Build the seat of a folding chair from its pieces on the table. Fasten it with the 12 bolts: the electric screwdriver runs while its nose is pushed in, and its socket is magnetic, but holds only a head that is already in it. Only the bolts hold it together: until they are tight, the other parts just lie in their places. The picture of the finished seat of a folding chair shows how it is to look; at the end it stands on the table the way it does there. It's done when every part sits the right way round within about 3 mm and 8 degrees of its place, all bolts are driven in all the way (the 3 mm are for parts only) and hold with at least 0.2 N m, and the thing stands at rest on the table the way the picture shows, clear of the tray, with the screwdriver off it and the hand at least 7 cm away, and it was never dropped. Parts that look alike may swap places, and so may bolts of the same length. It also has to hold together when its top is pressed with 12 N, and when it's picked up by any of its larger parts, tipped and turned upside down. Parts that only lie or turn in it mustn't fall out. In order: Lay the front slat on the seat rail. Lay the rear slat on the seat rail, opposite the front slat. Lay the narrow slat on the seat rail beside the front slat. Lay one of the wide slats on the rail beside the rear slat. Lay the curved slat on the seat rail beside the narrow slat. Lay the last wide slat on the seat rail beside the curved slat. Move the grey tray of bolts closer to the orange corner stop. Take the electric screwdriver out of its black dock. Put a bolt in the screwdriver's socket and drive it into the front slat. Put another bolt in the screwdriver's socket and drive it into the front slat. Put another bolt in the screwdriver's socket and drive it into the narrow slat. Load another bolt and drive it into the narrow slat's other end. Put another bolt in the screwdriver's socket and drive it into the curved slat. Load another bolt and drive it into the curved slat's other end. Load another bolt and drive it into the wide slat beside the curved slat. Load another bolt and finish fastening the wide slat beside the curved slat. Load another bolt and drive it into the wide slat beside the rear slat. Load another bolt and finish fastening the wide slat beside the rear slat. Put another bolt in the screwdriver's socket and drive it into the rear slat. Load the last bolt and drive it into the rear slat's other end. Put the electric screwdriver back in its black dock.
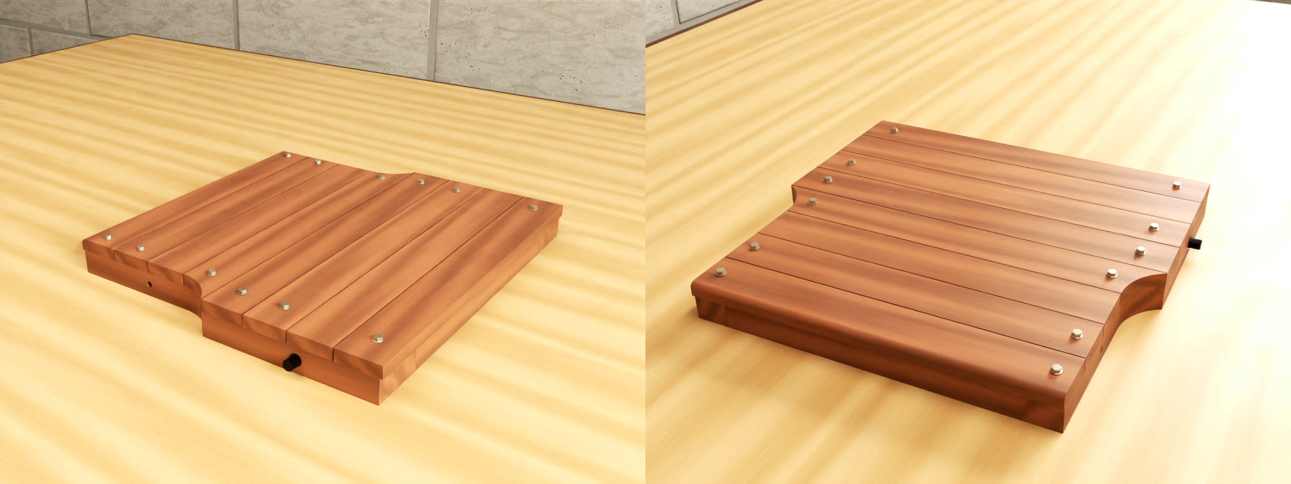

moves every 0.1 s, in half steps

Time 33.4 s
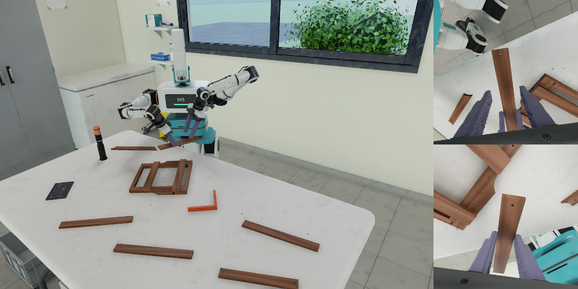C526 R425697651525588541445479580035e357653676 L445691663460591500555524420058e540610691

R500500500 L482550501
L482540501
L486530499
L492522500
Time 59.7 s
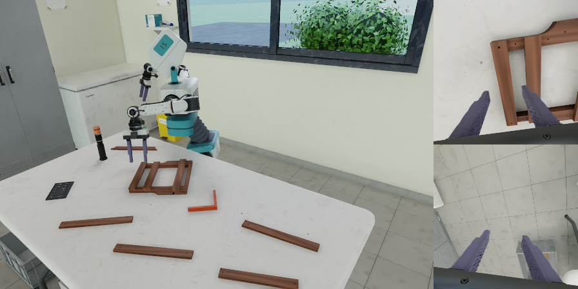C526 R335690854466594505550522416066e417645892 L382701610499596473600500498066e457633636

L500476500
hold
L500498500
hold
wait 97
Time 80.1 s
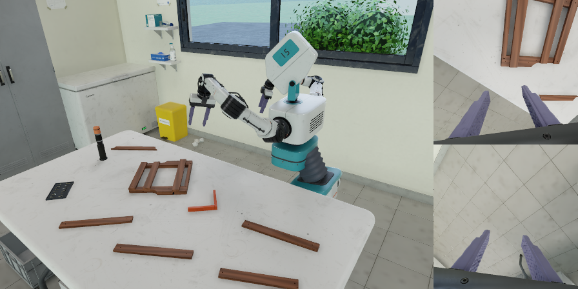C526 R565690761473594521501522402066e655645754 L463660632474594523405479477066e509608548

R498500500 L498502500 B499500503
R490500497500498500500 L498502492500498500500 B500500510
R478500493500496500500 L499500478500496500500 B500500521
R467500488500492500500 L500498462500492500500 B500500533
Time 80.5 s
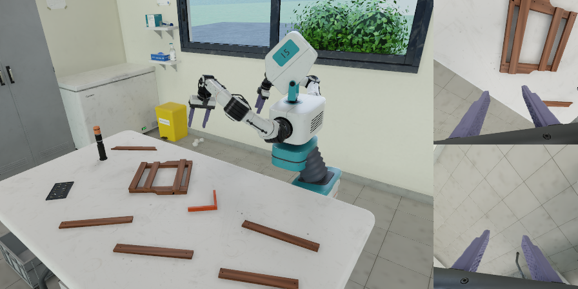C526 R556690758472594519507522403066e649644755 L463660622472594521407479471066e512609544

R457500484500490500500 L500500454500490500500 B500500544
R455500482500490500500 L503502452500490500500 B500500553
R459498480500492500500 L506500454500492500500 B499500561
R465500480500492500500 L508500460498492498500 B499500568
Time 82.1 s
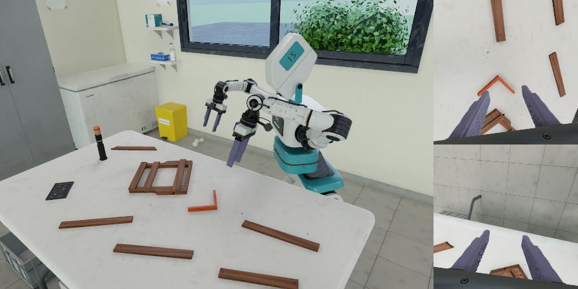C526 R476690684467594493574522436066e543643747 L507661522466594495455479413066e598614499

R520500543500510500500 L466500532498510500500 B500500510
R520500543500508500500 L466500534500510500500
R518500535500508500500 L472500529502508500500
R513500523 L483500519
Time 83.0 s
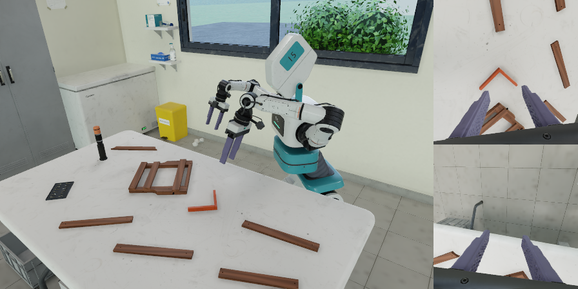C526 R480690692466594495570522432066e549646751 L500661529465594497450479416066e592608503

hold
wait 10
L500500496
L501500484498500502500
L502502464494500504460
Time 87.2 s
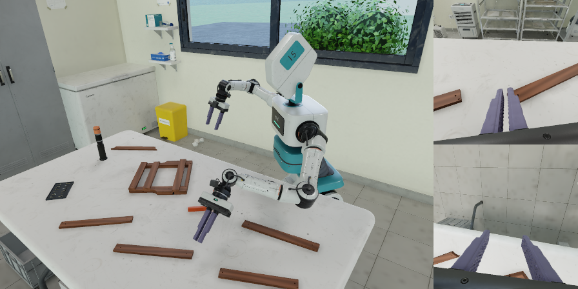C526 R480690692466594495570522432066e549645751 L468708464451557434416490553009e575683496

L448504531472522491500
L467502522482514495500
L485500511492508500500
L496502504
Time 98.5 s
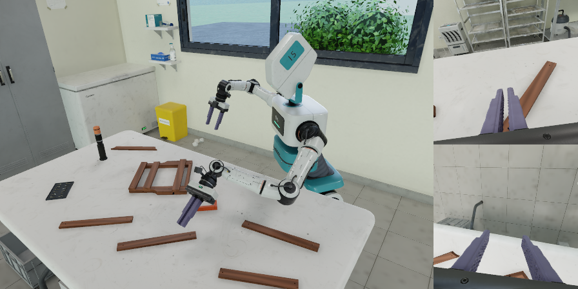C526 R480690692466594495570522432066e549645751 L454702479447552434422499562009e560685504

L538484538513508487500
L555482557519514481500
L568484570523518477500
L576484578525520475500
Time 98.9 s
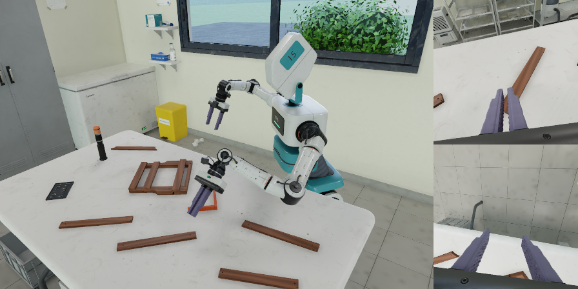C526 R480690692466594495570522432066e549645751 L465698491448566446428501570009e564682500

L578482584525520473500
L578482586525522475500
L576484586527522475500e511466481
L578484584527522475500e517448473
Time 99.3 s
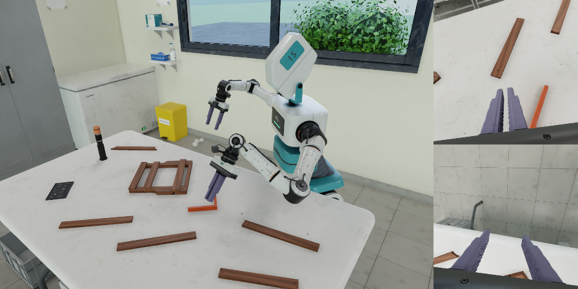C526 R480690692466594495570522432066e549646751 L482694510454583468441498581009e567677497

L578484584527522477500e521446475
L570486574525520479500e523452479
L559488561523518483500e523458483
L544490544517514487500
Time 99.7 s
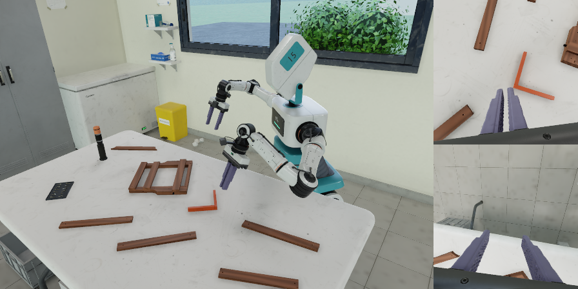C526 R480690692466594495570522432066e549646751 L497691525463592489453491588009e572667492

L529492528512508493500e512482493
L513498515508504496500
hold
hold
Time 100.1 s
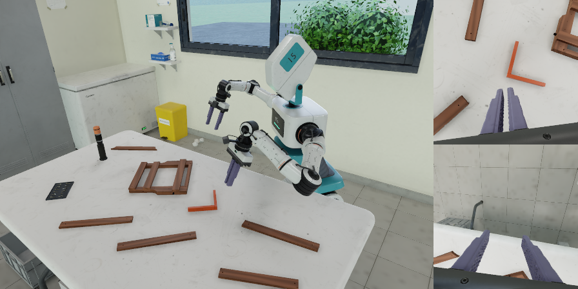C526 R480690692466594495570522432066e548647751 L501690529466594496456488589009e574665491

L500500500500500498500
hold
hold
hold
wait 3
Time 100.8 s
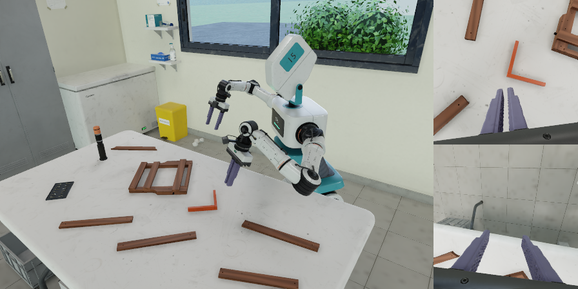C526 R480690692466594495570522432066e548647751 L501690529467594496456488589009e573665491

B500500503
R496500494500498500500 L504500494500498500500 B500500508
R491500483500496500500 L511500487500496500500 B500500516
R487500475500494500500 L519500479500494500500 B500500525
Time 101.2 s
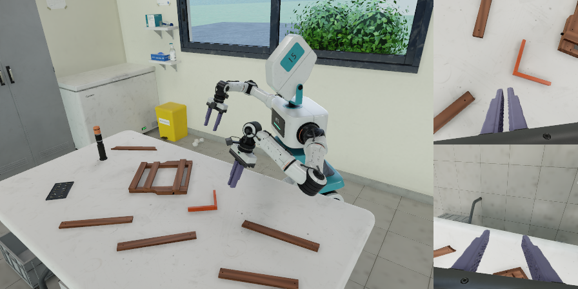C526 R476690686467594493574522436066e544646749 L506690524467594494451488587009e578665490

R486500469500494500500 L523500475500494500500 B500500533
R488498467500494500500 L525500477500494500500 B500500540
R490498469500494500500 L525500479500494500500 B500500546
R490500469500494500500 L525500481500494500500 B500500552
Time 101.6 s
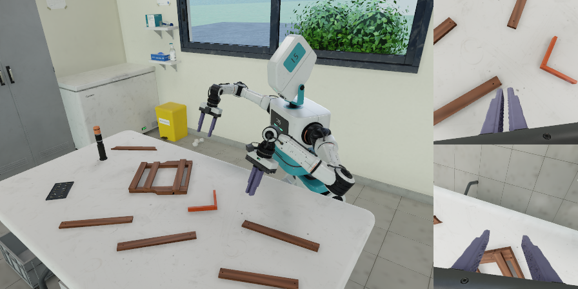C526 R468690662469594488584521450066e525645737 L525690508469594488437488577009e602663486

R491500472500494502500 L525500483500494500500 B500500559
R493500472500494502500 L525500483500494500500 B500500564
R497500474500494500500 L525500487500494500500 B500500569
R497500476500494500500 L520500491500496500500 B500500573
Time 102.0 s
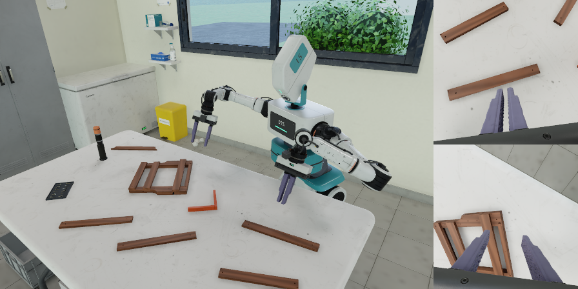C526 R463690628473594481594521472066e502644715 L556690492472594481420488559009e636661489

R499500478 L518500493500496500500 B500500577
R501498482500496502500 L518500495500496500500 B500500579
R501498486 L514500497 B500500581
R501500490498498500500 L512500497500498500500 B500500582
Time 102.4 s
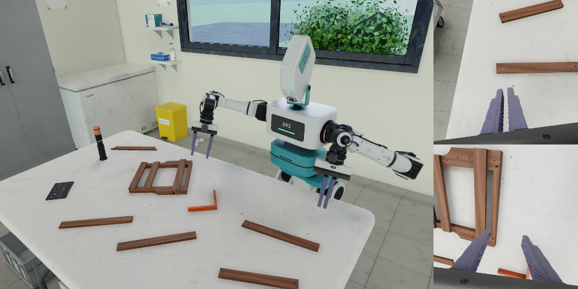C526 R467690590478594474598522498066e483643684 L593690484478594474408488536009e671660503

R502500492 L508500498 B500500583
R502500496 L504500500 B500500583
B500500581
R498500504 L498500500 B500500579
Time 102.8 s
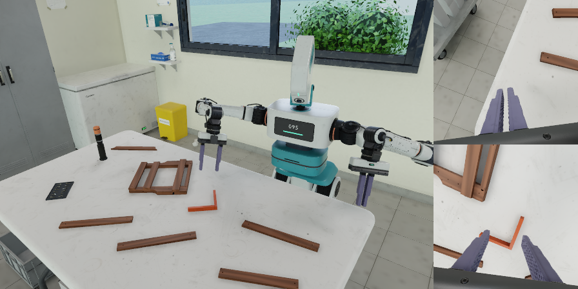C526 R481690556486594469595522522066e472643651 L629690485485594470401488512009e701659524

R496500508 L494500500 B500500577
R496500508500502500500 L492500498 B500500574
R493500510 L488500497500502498500 B500500569
R489500513500502500500 L484500495500504498500 B500500564
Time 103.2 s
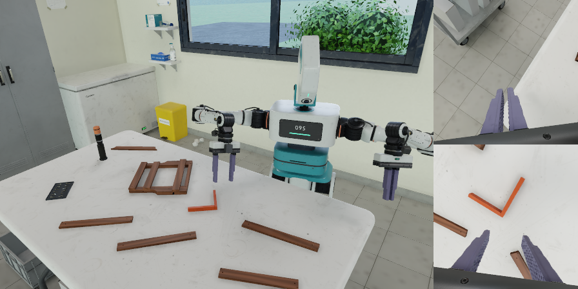C526 R497690532493594467588521541066e469644622 L657690493492594467401488491009e720660546

R487500515500504500500 L480500493500504500500 B500500559
R487500517500506500500 L480500493500504500500 B500500554
R483500517 L478500491500504500500 B500500547
R481500519500504500500 L475500489500506500500 B500500540
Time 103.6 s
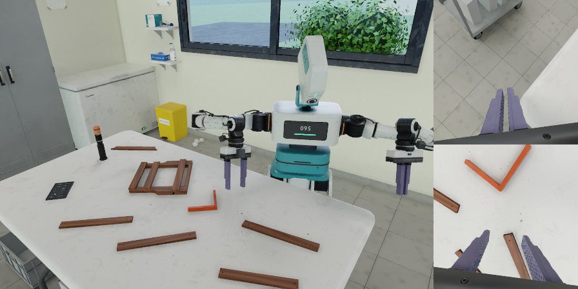C526 R509690520497594466583521552066e470645604 L673690501496594466403488479009e728662561

R477500521500506500500 L473500487500506500500 B500500533
R477500521500508500500 L473500485500506500500 B500500525
R475500521500508500500 L473500483500506500500 B500500517
R475500523500506500500 L471500482500508500500 B500500510
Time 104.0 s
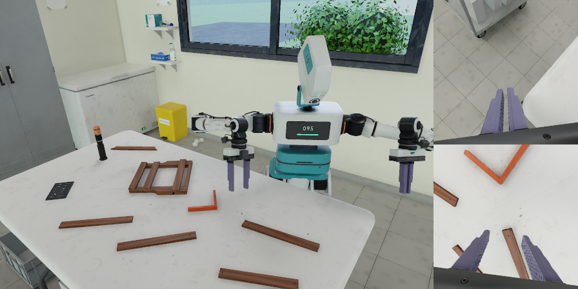C526 R512690518497594466582522553066e470646598 L675690502496594466403488477009e729664565

R475500523500506500500 L469500484500508500500
R477500521500506500500 L473500487500506500500
R483500515500504500500 L481500489
R491500510e497496512 L488500493500502500500
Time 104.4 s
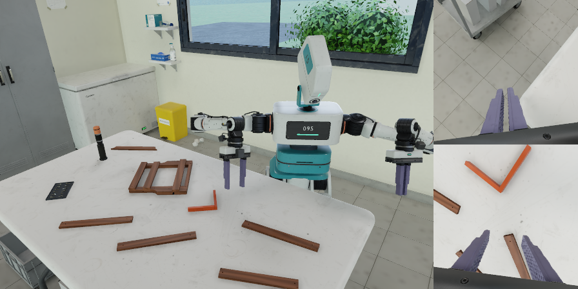C526 R508690522496594466583522551066e468648603 L671690499495594467403488480009e726665560

R496500504500502500500
L500500500
hold
hold
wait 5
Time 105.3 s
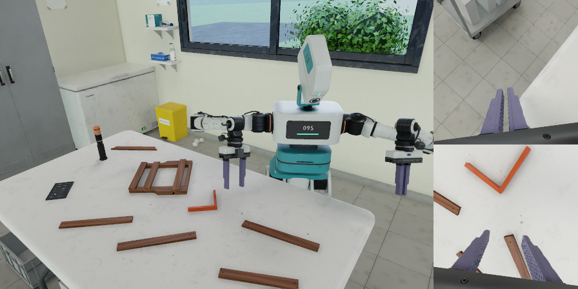C526 R507690522496594466584522550066e468647604 L670690499495594467403488481009e726665560

hold
R498500500500502500500
R492502496500508500500
R485506487500516500500
R473510481500530502500
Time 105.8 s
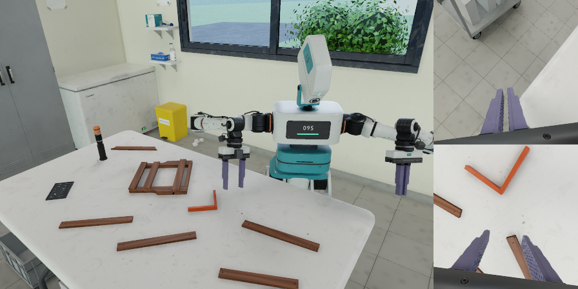C526 R506690521494594466587522545066e469647603 L670690499495594467403488481009e726665560

R461512474498542502500
R456512468496550502500
R454514466494552504500
R452516463494554504500
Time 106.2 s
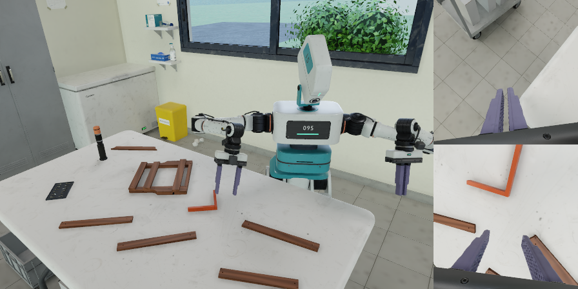C526 R496693514481593468596524511066e470647597 L670690499495594467403488481009e726665560

R452516463492554504500
R452516463488554505500e514494467
R450514461486552507500
R450510459486552507500
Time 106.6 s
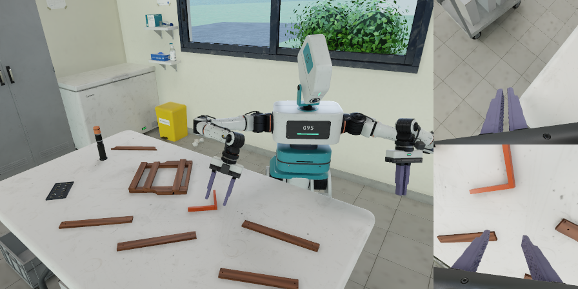C526 R486697506465590472592526470066e473646589 L670690499495594467403488481009e726665560

R450512461484552505500
R450514463482550507500
R450514465480550509500
R450516465478550509500
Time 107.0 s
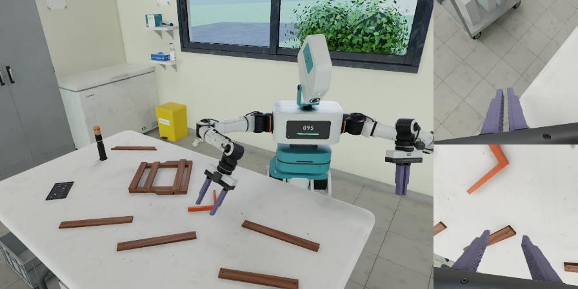C526 R474700498451584478571524434066e477647581 L670690499495594467403488481009e726665560

R452514463476548509500e522506465
R452514463473546511500
R454512464473546511500
R456514466473542511500
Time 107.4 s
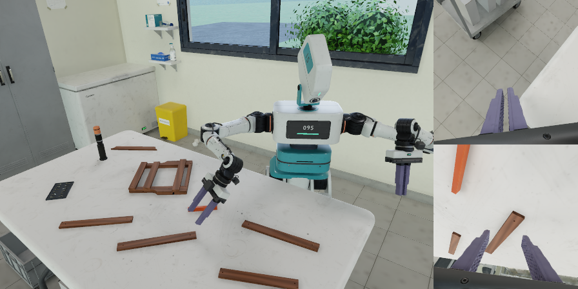C526 R464703490438577483541513410066e483650572 L670690499495594467403488481009e726665560

R462510470473538511500
R471506478480528509500
R483504485488516505500
R490502491494508504500
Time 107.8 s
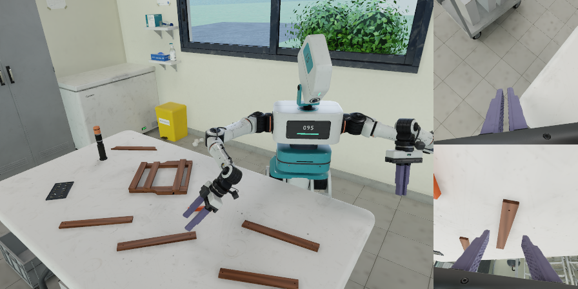C526 R457704485430571487519501402066e488653567 L670690499495594467403488481009e726665560

R498500498
hold
hold
hold
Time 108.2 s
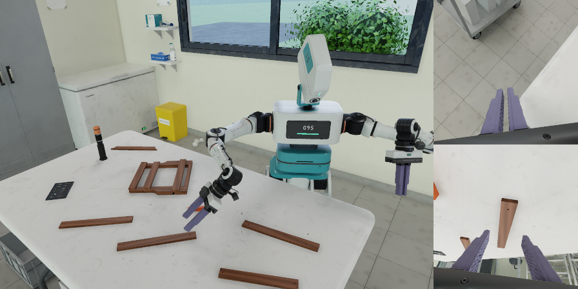C526 R457704485430570487518500402066e488653566 L670690499495594467403488481009e726665560

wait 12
R498502500500500500492
R488508497
R474518495
R456528492500500498500
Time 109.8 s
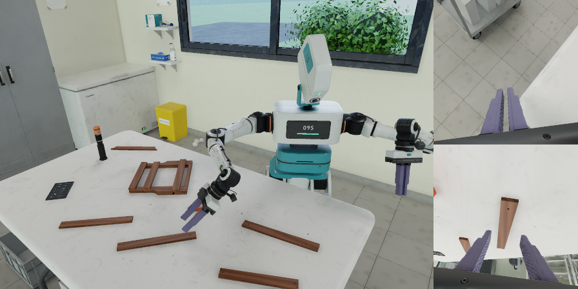C526 R454706484430570487518500402058e488654566 L670690499495594467403488481009e726665560

R444536491e500512500
R442538491 Le500502498
R448538493e504518496
R456538494500498500500
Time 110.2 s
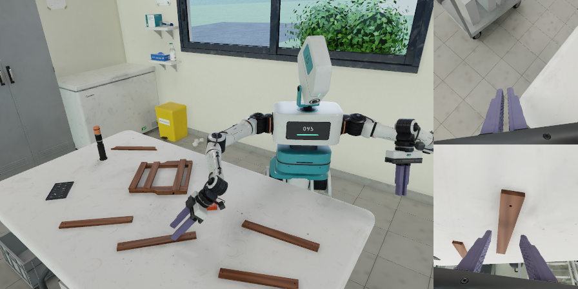C526 R442715482430571488518501402058e489658565 L670690499495594467403488481009e726665560

R466528494
R476526497
R484514497
R492506500
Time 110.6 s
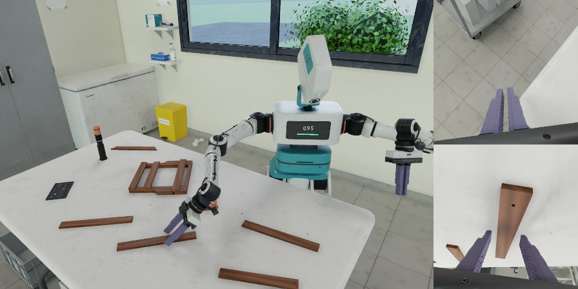C526 R436720481430571487519501402058e491661564 L670690499495594467403488481009e726664560

hold
hold
hold
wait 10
R498500500
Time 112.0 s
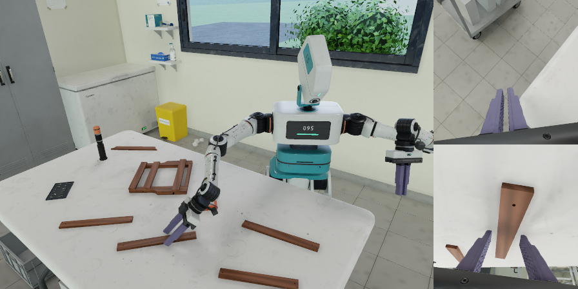C526 R436720481430571487519500402058e491661564 L670690499495594467403488481009e726664560

R498500500500500500462
R498500500
hold
hold
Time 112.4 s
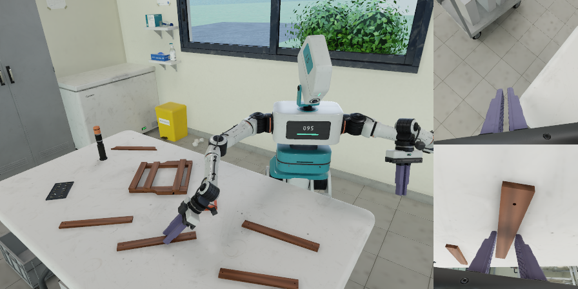C526 R436720481430571487519500402035e491661564 L670690499495594467403488481009e726664560

hold
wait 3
R500498500
R500492500
R500480500
